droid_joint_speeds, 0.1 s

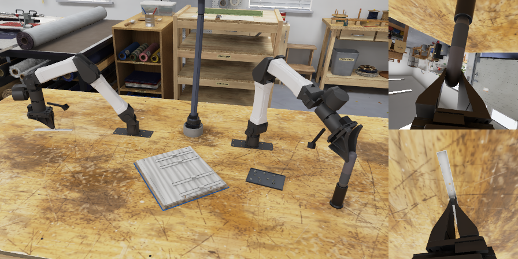R joints -72 34 74 71 90 6, 179 -661 59, 0 -1 -100, 98 20 0, 7. L joints -41 1 105 12 90 0, 417 608 205, 67 58 -47, -65 76 0, 31. Camera 1373 223 798, -86 -14 -49, -17 99 2

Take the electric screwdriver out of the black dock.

[0.57, 0.11, -0.17, 0.06, -0.04, -0.36, 0.97, 0.00, 0.00, 0.00, 0.00, 0.00, 0.00, 0.65]
